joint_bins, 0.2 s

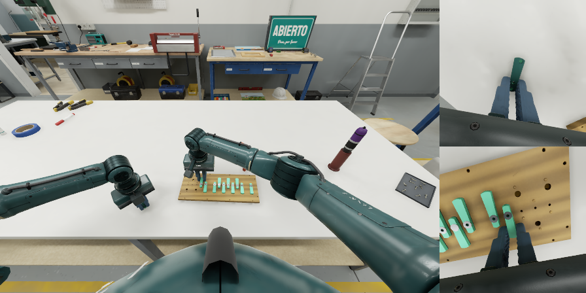R joints 65 -8 -78 52 61 -87 61, 497 76 24, 0 -1 -100, 4 100 -1, 12. L joints 55 62 -80 112 67 -77 -89, 384 281 14, 1 1 -100, 65 -76 0, 10. Torso joints 373. Base. Head 0 42. Camera 113 0 547, 74 0 -67, 0 -100 0

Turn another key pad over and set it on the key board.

128 126 128 124 129 128 126 61 128 128 128 128 128 128 128 0 128 128 128 128 128 128
